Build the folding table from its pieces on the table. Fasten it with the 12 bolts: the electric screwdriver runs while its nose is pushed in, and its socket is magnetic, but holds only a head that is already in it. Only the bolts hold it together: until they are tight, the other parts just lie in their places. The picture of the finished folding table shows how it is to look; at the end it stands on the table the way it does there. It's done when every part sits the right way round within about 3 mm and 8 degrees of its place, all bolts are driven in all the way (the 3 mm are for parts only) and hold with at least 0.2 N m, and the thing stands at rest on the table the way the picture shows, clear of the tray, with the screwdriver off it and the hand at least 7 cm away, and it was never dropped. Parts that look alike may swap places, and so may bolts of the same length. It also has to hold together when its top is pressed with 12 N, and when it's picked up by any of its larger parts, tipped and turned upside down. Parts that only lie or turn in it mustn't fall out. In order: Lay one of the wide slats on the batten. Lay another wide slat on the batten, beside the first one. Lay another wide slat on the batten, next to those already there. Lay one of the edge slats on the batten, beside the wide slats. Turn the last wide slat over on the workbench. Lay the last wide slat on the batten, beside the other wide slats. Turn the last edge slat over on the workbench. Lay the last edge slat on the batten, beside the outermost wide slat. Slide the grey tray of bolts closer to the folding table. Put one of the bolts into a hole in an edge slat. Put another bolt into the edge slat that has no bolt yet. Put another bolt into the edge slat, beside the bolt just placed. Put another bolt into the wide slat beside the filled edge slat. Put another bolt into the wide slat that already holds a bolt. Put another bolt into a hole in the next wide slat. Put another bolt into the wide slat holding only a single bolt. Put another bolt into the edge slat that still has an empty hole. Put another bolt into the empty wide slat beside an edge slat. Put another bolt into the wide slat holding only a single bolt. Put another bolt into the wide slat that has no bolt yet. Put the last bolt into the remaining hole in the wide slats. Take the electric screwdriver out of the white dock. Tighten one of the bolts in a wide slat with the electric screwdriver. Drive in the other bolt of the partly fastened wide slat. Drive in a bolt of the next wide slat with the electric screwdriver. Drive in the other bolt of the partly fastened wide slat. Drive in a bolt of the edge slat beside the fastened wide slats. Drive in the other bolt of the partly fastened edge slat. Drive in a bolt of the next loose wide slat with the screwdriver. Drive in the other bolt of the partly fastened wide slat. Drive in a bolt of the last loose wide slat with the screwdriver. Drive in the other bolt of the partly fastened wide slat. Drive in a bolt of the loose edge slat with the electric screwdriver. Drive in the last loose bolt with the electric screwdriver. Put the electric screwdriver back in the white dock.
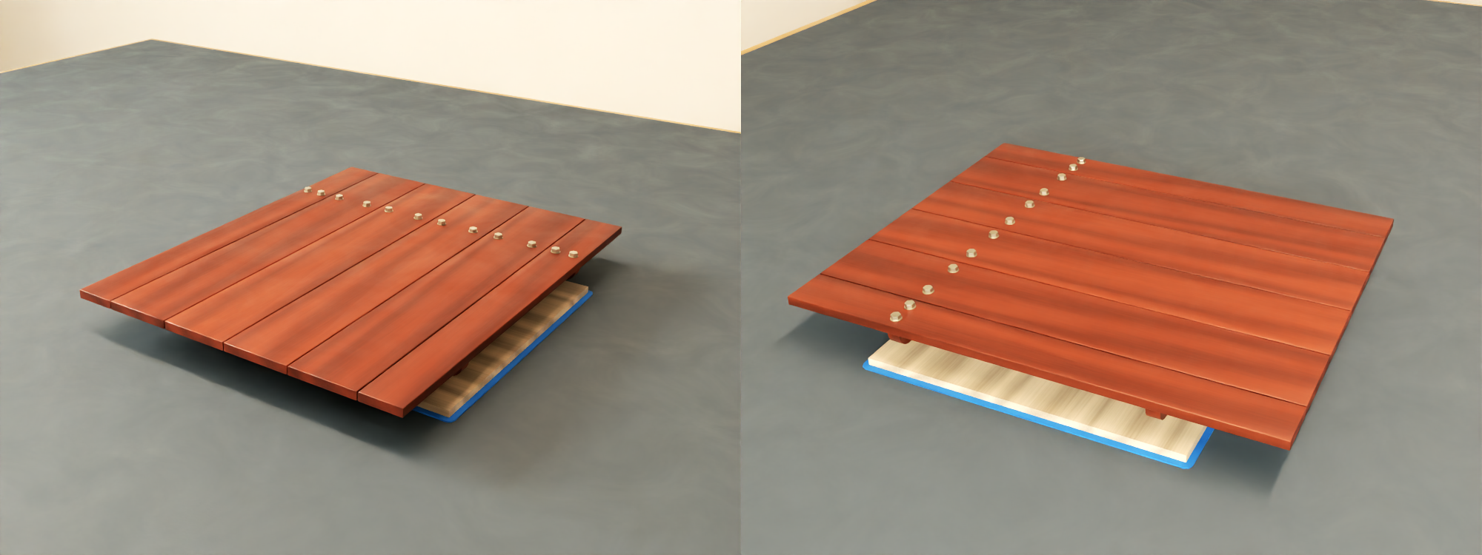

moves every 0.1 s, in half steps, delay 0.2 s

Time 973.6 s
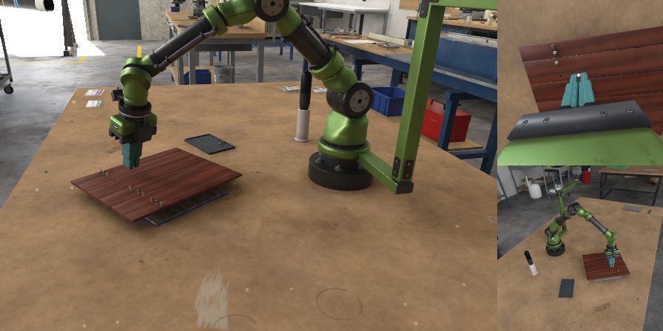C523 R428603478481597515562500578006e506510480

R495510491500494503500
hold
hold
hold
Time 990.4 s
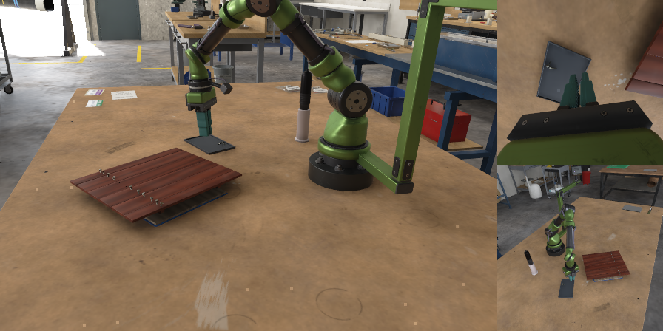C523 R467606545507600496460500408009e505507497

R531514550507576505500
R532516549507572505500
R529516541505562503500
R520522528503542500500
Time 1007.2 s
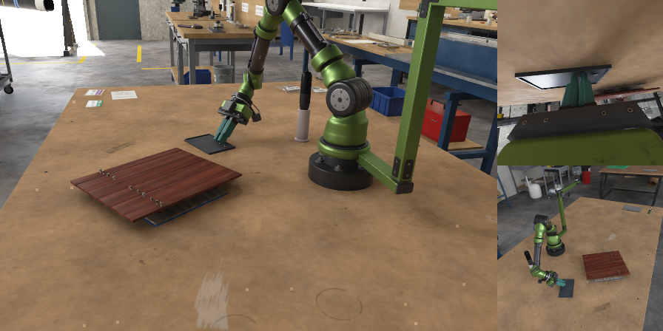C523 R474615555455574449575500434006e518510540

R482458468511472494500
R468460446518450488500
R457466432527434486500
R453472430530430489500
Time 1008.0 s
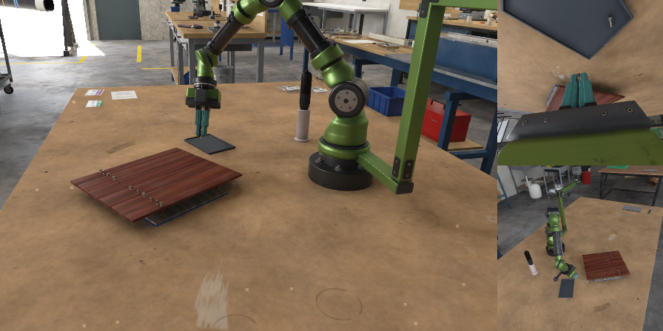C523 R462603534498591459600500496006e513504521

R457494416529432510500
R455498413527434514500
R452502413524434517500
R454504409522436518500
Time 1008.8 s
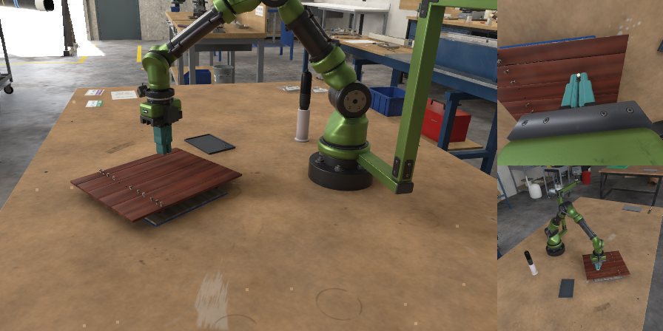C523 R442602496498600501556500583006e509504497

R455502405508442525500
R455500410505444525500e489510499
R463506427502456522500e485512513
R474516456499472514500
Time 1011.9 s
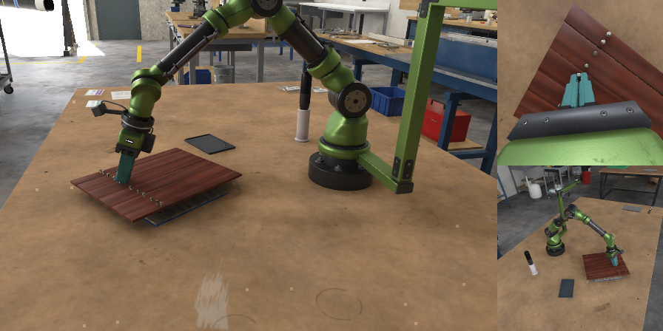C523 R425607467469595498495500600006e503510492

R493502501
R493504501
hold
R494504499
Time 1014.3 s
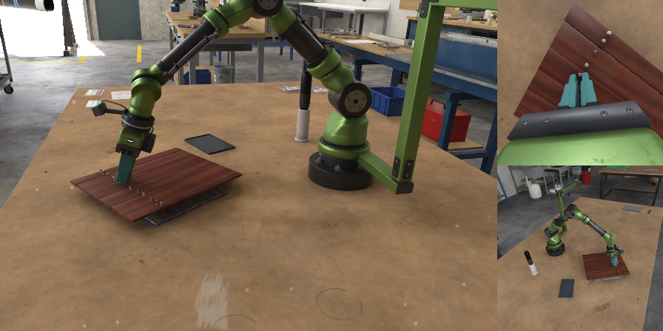C523 R425606467469595499495500600010e504509492

R507492502
hold
R502498499
hold
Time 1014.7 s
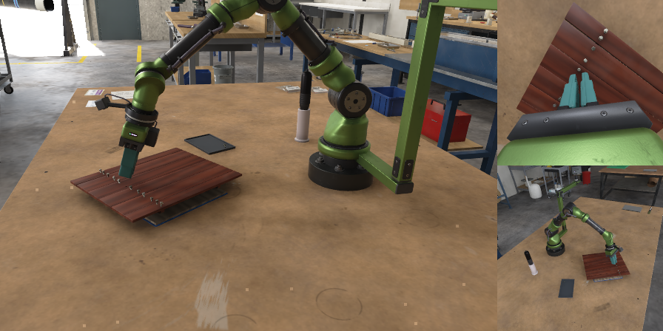C523 R428604467469595499495500600010e506507493

hold
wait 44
R503496503500508497500
R513486510501524494500
R527476517500542490500
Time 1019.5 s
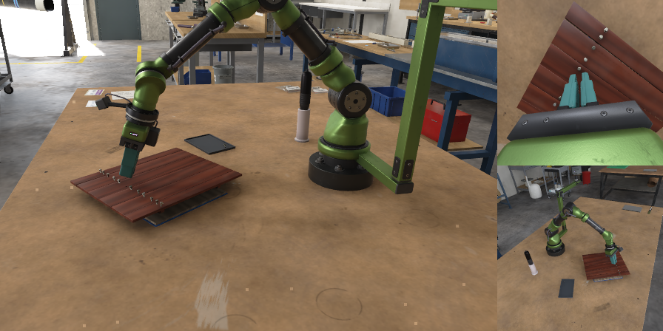C523 R428603467470595499496500600010e506507493

R542476525496560485500
R551476531494574484500
R554478531493578482500
R551478531490576482500
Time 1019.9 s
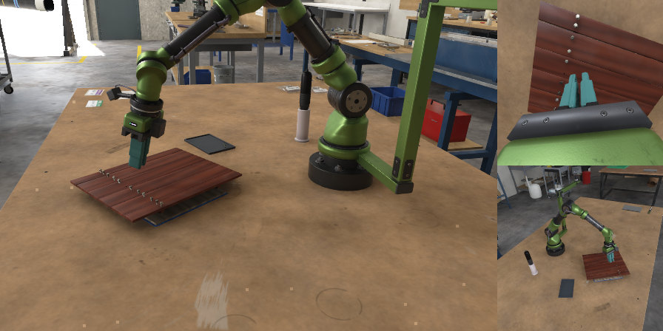C523 R435599472479598506532501595010e510504491

R554478534487576485500
R555478535487578487500
R552478532485578489500
R551478531482578491500
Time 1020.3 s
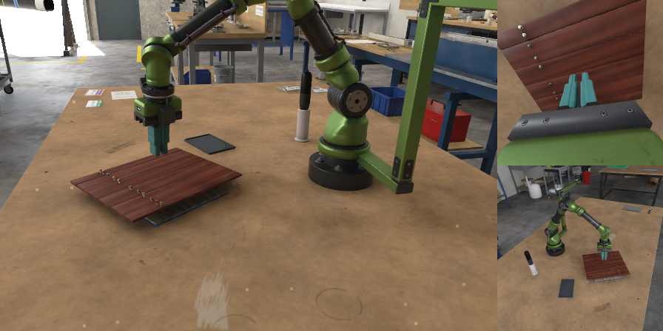C523 R446594479494600506579501561010e515500491

R548478533482576494500
R548476533482576497500
R551476533482576500500
R551476531481576502500
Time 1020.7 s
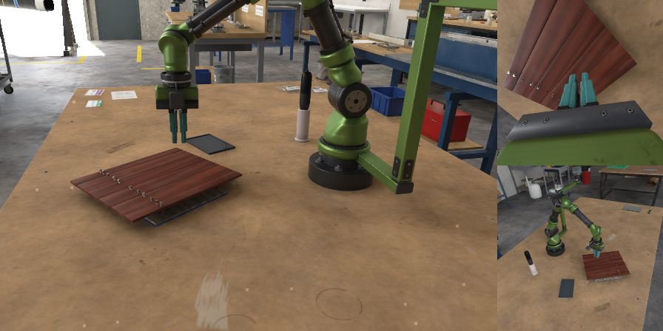C523 R456589484500600496599500514010e523494496

R547476529484572506500
R540480524487562506500
R530486517490546503500
R517490512494528502500
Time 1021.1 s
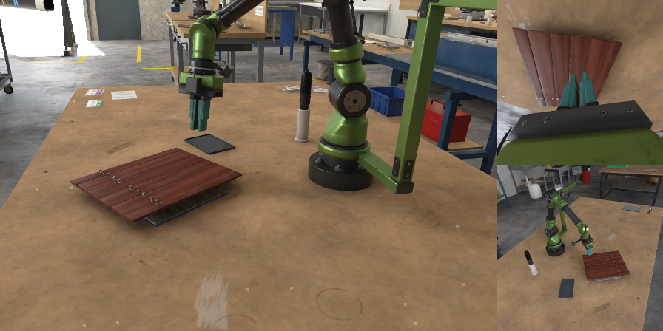C523 R468583492490598483589501453010e539489499

hold
R501500502500502500500
hold
hold
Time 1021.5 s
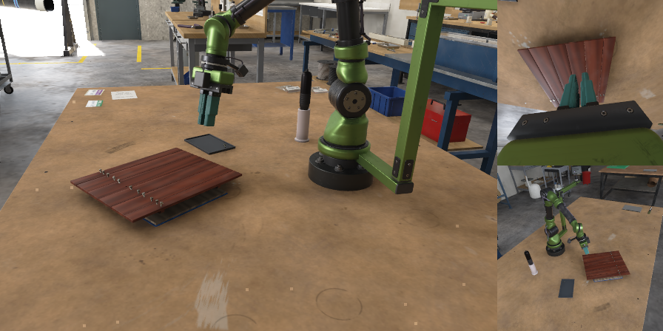C523 R471582494486597481579500438010e547487501

hold
R501500502500504500500
R505500512500520500500
R508502522500540500500
R508502532500560500500
R509502536498574501500
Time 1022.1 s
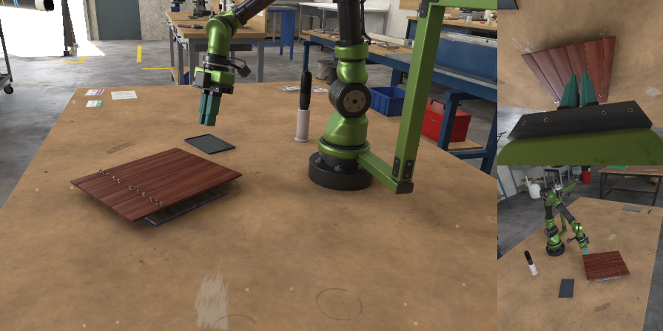C523 R472582496484597483572500430010e547487501

R512504540500580503500
R513506541500582503500
R511506542498582501500
R510504541500582500500
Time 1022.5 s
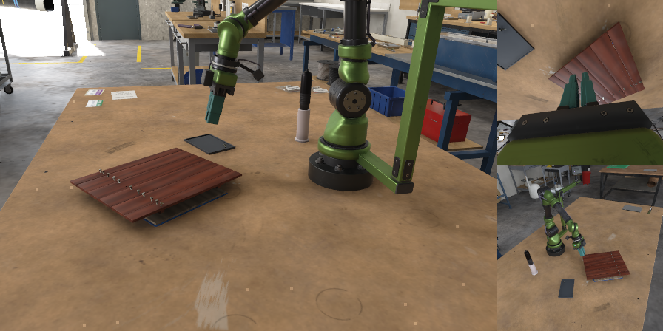C523 R474583504476597494525500403010e553486501

R509504542501582502500
R509504542501582502500
R512504540501582502500
R512504537503582503500
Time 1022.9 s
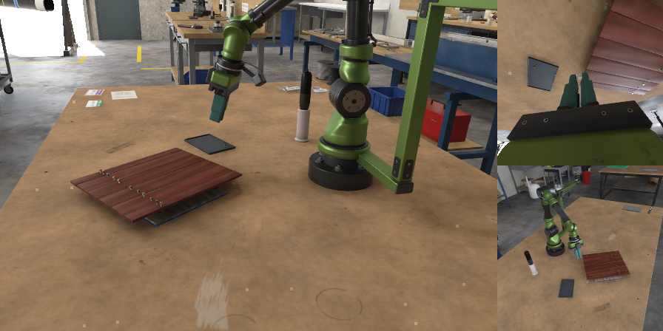C523 R476584513476597509465500406010e555486501

R509506536503580503500
R508506535503580503500
R507508533505582503500
R504510530507582502500
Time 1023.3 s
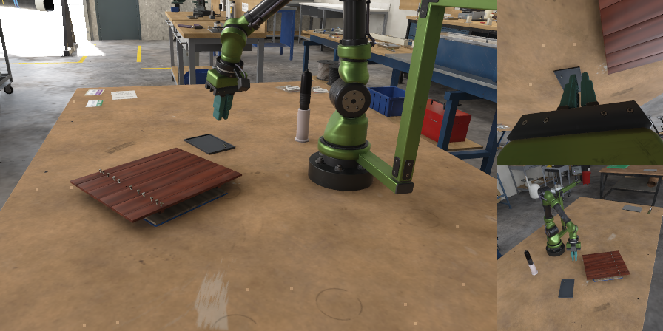C523 R478585521484596523418500443010e552486501

R504514530506582501500
R506514529506582501500
R504514527508580501500
R503514526509580498500
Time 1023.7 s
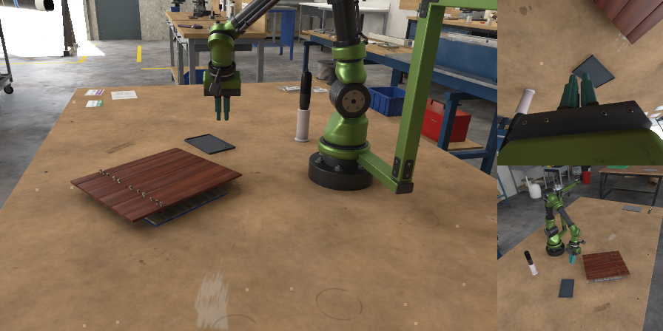C523 R479587527499595532400501494010e543487501

R503516526509580495500
R505516525509580495500
R503518523508580494500
R501520523506580492500
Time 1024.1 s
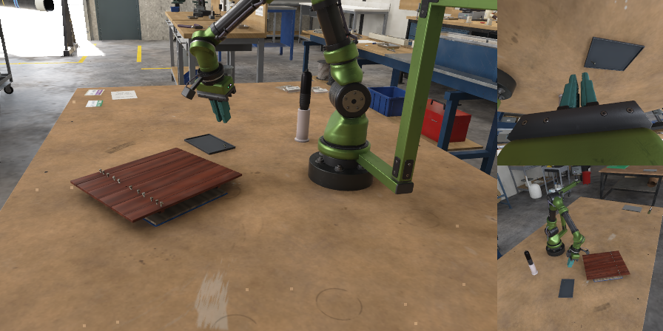C523 R480591534523592531419501558010e530491501

R501522520507578489500
R501520517504578489500
R500520516504578489500
R498522517501578489500
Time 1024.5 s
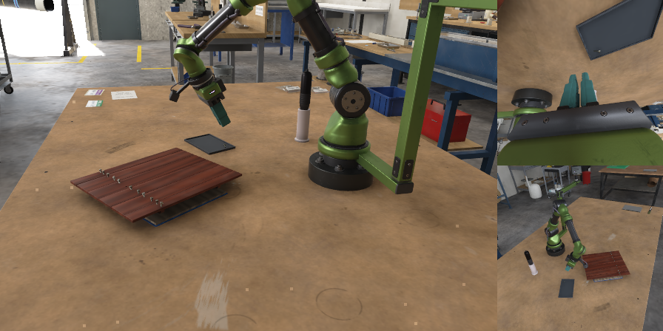C523 R481595538544588515466501594010e516499503

R498524520498580488500
R498522520498580488504
R500520518497578490500
R501520520494578489500
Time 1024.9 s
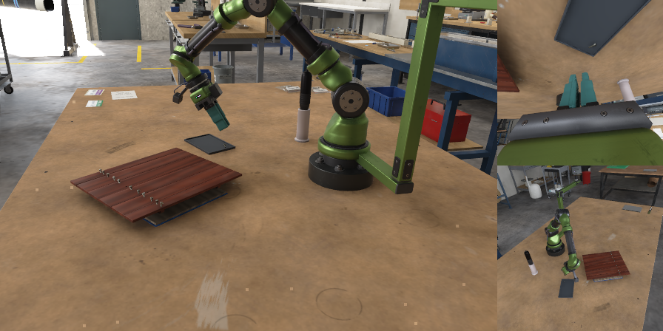C523 R480599542553584485526501597010e504509510

R500520518492578491497
R498522517492578494500e500524554
R500524516491576495500
R501528514491568495507
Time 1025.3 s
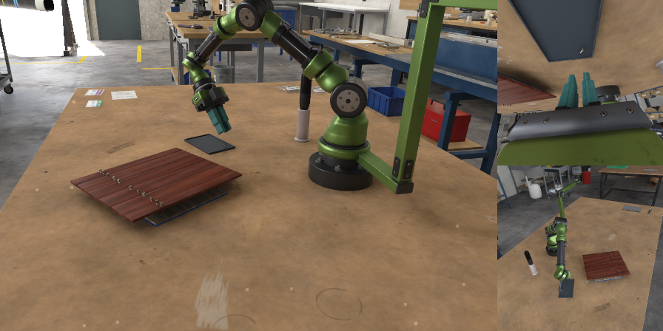C523 R480604546540579453576500565014e500517521

R499530511495548497500
R499528508497526500500
R500516503498510501500
hold
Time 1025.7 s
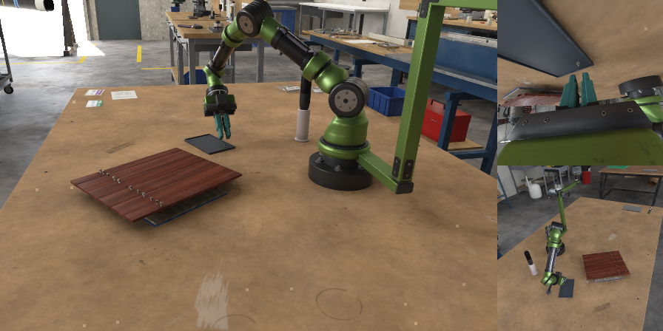C523 R480610549518574436596500527011e500521530

R500500500500500500500
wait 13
R500506500
R501512502
R501514502
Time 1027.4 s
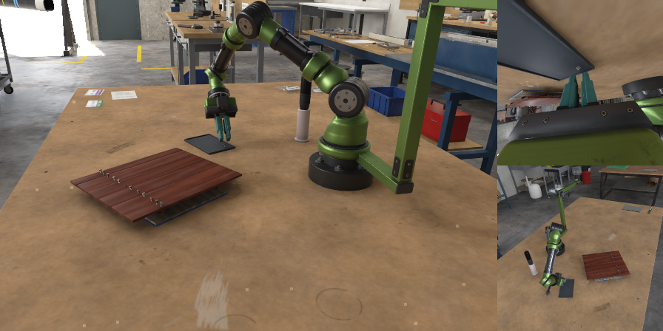C523 R480611549516574435597501525011e500523531

R500512500
R502510499
R502508499
hold
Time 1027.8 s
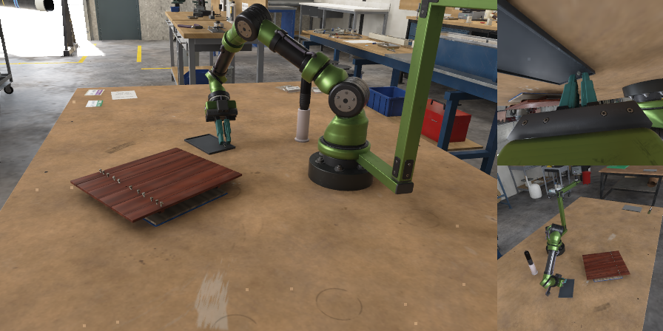C523 R480614549516574435597501525011e499524531

hold
R500500500500500500489
hold
hold
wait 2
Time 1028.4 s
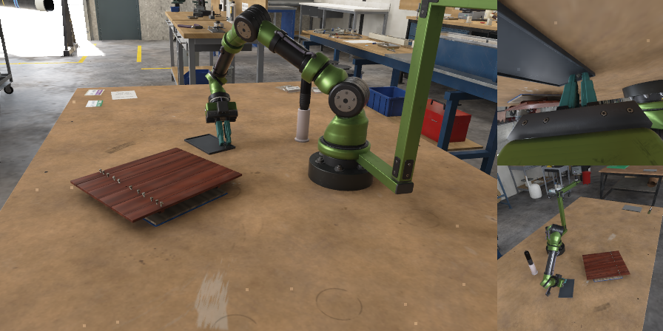C523 R480615549516574435597501525010e499525531

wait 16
R496488495503494500500
R490466488506486501500
R479458471512466505500
R468462451519442510500
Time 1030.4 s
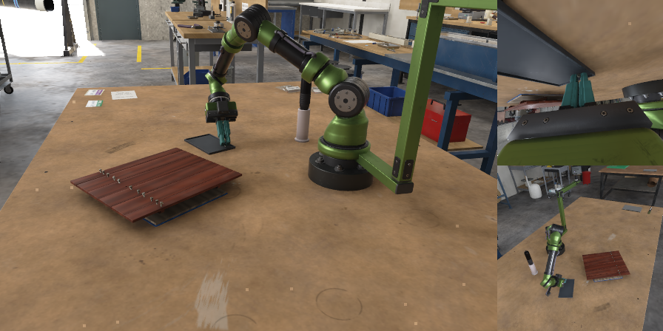C523 R480614549517575436597501526006e499524531

R458472439523428512500
R455480436523424515500
R454486434519424520500e516466428
R453486433515424524500
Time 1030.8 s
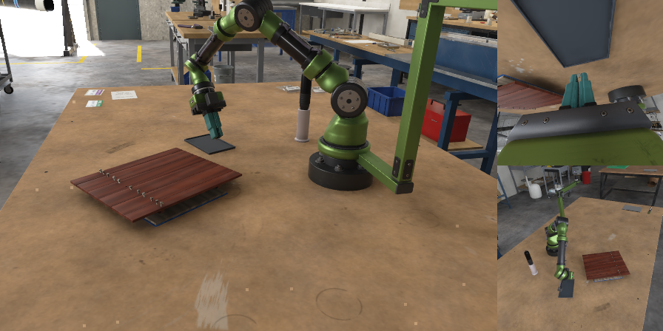C523 R473606539533583456580501560006e499516516

R447488432512424527500
R446490431509426526500
R446494428506426529500
R447500422501424530500
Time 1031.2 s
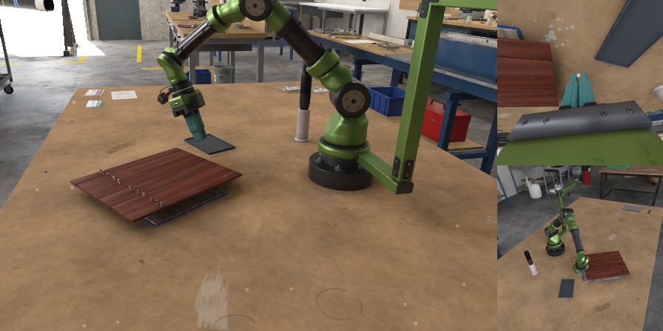C523 R463603525534593487533501594006e503509501

R448502418497424528500
R450502414492426528500
R449502410488426526500
R447500407485426525500
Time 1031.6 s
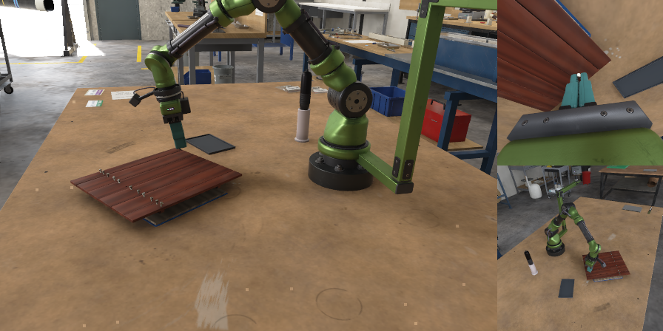C523 R451602508515599504476500597006e508505493

R445500405482426522500
R447500404480428519500
R450500404479432515500e471522518
R452500410478436511500
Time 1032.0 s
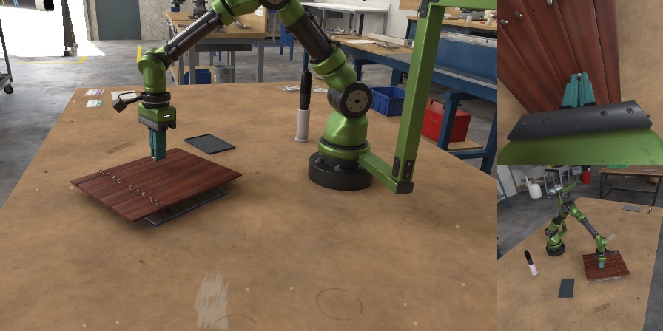C523 R441603491498600498433500574006e508505492

R461506431481448508500
R476516455487466506500
R488518476491484502500
hold
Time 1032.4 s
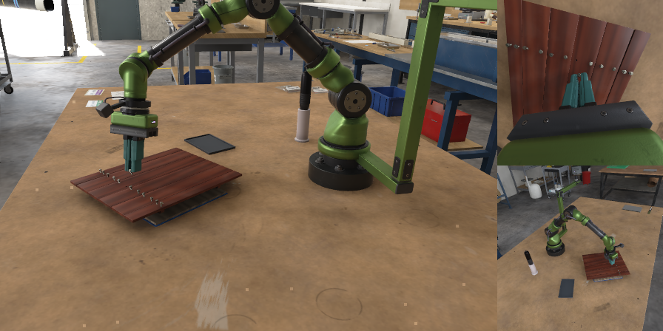C523 R430603469494597478404500529006e501511495

hold
R501500502500500500500
hold
hold
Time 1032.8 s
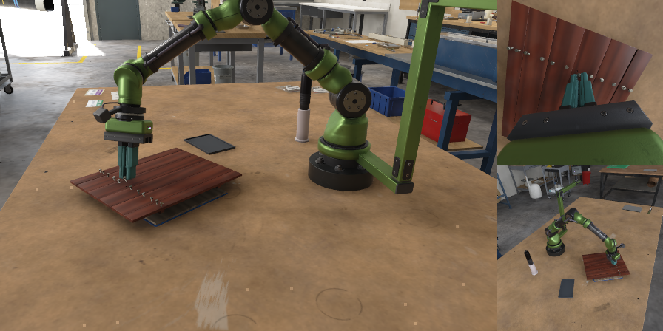C523 R428605466494596474402500522006e499514495

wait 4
R499500498
R501504494
R504508492
R504508492
R502506493
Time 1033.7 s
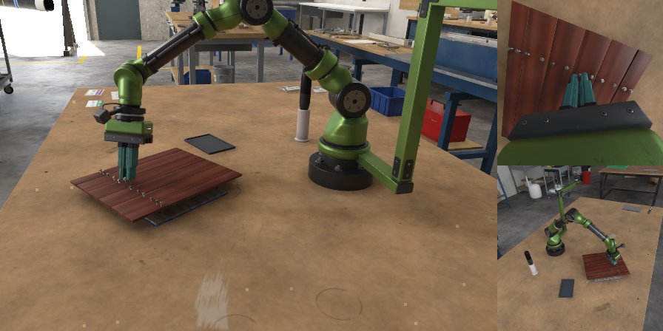C523 R429606465495596474402500522006e499514495

R500506497
R500506500
R500506500
hold
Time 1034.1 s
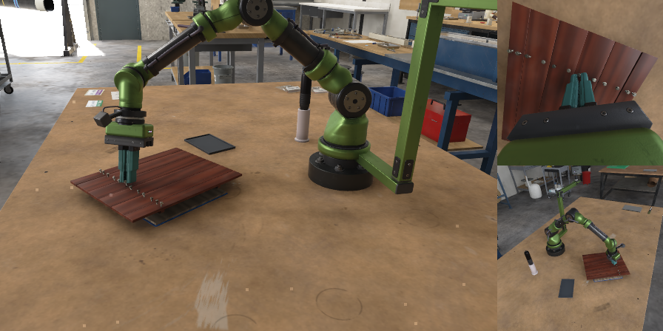C523 R429607464494596474402500522006e499514494

hold
hold
hold
hold
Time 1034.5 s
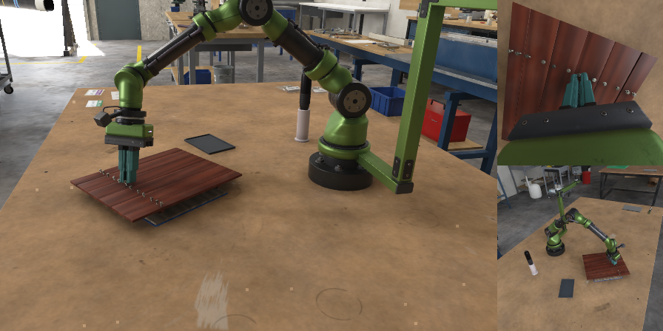C523 R429607464494596474402500522006e499514495

R500506497
R499506496
R499506493
R499506493
